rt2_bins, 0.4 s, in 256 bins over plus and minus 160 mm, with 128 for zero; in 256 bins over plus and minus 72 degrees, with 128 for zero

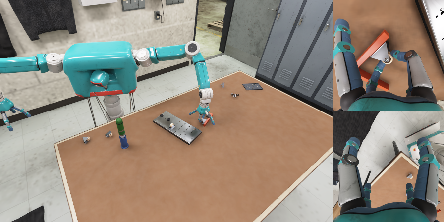R 420 -416 253, 0 0 -100, -32 95 0, 126, tips 0 -73 123, 72 0 123, 0 72 123, -72 0 123. L 319 630 24, 0 0 -100, 74 -67 0, 18, tips 0 15 123, 87 0 116, 0 -17 123, -89 0 115. Base. Camera 1215 258 895, -76 11 -65, 14 99 0

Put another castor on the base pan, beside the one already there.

0 128 128 128 128 128 128 0 128 128 128 128 128 128 128 128 128 128 128 128 130 131 136 128 128 128 248 128 128 128 128 128 128 128 128 128 128 128 128 128 128 128
